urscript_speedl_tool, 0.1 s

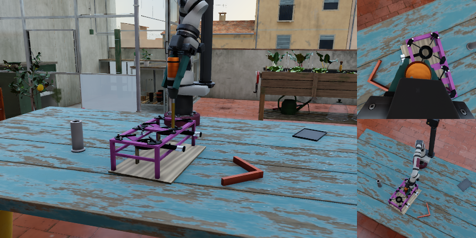R -22 112 870, -30 90 -31, -73 0 69, 35. Camera 364, 0 24 97, 100 -1 0

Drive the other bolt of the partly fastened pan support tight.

speedl(in_tool([0.009, 0.001, -0.005, 0.00, 0.00, 0.00]), a=5)
rq_move(255)
